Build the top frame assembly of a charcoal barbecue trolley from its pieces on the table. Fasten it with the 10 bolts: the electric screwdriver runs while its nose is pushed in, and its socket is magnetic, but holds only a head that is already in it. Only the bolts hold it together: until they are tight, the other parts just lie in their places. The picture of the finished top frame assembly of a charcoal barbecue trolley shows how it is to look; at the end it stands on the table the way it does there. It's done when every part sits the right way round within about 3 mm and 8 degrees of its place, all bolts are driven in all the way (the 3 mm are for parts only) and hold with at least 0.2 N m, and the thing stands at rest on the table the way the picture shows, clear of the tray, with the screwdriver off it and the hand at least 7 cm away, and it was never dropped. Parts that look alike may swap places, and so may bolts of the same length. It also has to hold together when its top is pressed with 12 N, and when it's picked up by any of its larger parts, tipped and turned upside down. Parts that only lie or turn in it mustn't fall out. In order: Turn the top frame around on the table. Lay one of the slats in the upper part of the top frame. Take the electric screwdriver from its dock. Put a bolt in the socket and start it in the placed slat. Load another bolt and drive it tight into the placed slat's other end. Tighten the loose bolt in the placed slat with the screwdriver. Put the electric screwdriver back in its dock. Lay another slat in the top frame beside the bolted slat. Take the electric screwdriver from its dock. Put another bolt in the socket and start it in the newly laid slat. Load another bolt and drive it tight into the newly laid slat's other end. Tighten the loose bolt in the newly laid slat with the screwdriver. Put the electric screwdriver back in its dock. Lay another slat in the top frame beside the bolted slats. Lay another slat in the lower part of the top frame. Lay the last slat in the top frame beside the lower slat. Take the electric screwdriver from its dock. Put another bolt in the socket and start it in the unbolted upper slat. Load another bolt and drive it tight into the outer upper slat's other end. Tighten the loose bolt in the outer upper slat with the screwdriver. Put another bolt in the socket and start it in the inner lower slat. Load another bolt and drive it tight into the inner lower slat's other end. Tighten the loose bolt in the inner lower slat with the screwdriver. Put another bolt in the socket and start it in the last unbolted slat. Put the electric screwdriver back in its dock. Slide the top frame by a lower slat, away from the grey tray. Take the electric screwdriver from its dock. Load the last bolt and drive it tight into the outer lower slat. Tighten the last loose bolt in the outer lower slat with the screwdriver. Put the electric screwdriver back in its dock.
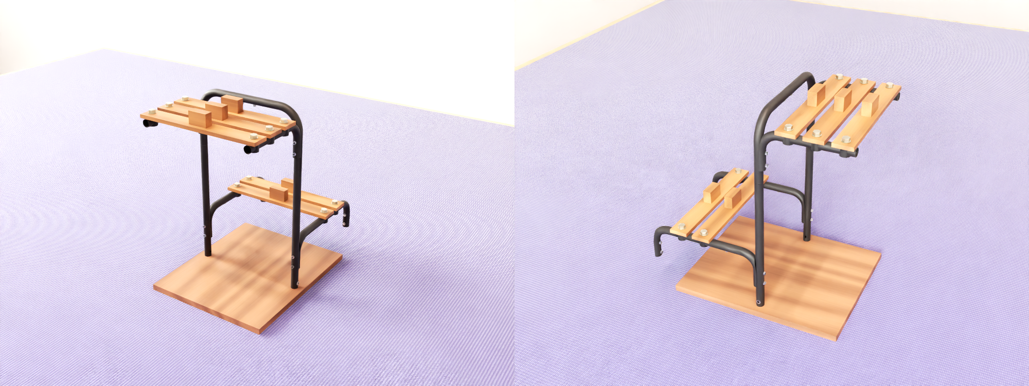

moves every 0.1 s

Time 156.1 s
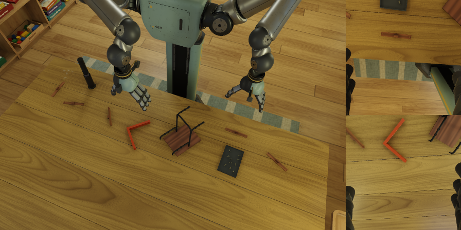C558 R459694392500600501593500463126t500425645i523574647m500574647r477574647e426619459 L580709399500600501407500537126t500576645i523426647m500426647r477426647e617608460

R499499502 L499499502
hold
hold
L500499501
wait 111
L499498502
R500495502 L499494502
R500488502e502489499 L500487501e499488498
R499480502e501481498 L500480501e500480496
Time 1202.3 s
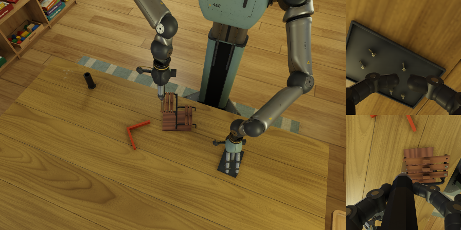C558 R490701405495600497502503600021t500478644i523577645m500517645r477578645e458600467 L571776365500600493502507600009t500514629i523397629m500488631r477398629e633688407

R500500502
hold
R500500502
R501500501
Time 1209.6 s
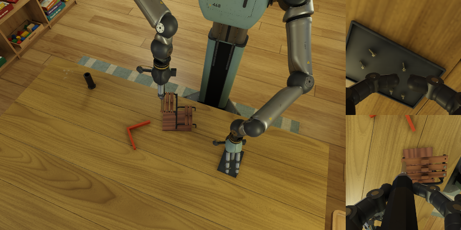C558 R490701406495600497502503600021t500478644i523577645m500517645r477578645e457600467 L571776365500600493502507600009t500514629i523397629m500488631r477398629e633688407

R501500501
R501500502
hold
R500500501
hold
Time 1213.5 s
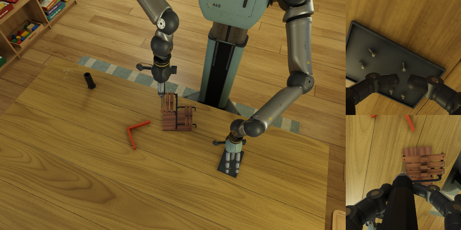C558 R490697406495600498502502600021t500478644i523577645m500517645r477578645e458598467 L571776365500600493502507600009t500514629i523397629m500488631r477398629e633688407

hold
hold
hold
hold
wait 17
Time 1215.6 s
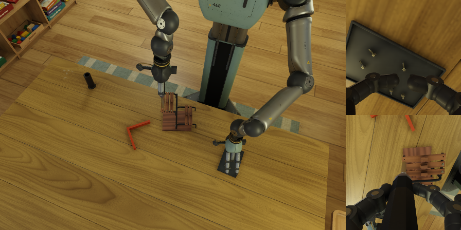C558 R490697406495600498502502600021t500478644i523577645m500517645r477578645e458598467 L571776365500600493502507600009t500514629i523397629m500488631r477398629e633688407

hold
hold
hold
hold
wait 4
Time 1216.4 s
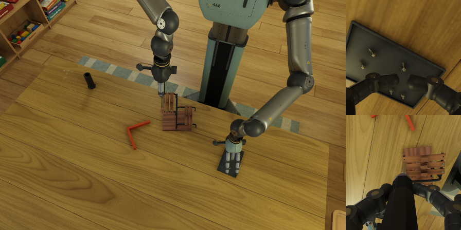C558 R490697406495600498502502600021t500478644i523577645m500517645r477578645e458598467 L571776365500600493502507600009t500514629i523397629m500488631r477398629e633688407

hold
hold
hold
hold
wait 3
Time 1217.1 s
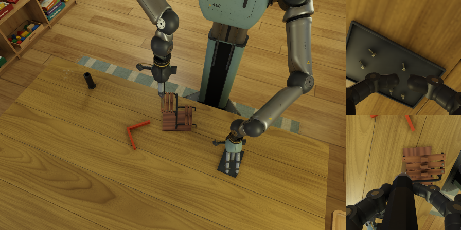C558 R490697406495600498502502600021t500478644i523577645m500517645r477578645e458598467 L571776365500600493502507600009t500514629i523397629m500488631r477398629e633688407

hold
hold
hold
hold
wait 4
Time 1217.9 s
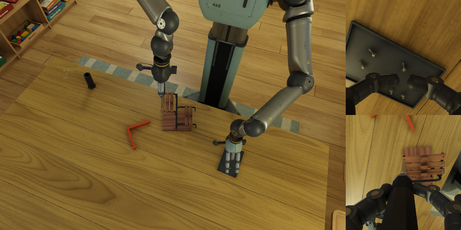C558 R490697406495600498502502600021t500478644i523577645m500517645r477578645e458598467 L571776365500600493502507600009t500514629i523397629m500488631r477398629e633688407

hold
hold
hold
hold
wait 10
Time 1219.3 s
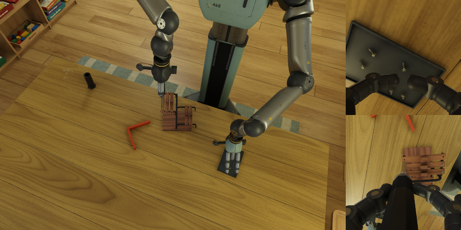C558 R490697406495600498502502600021t500478644i523577645m500517645r477578645e458598467 L571776365500600493502507600009t500514629i523397629m500488631r477398629e633688407

hold
hold
hold
hold
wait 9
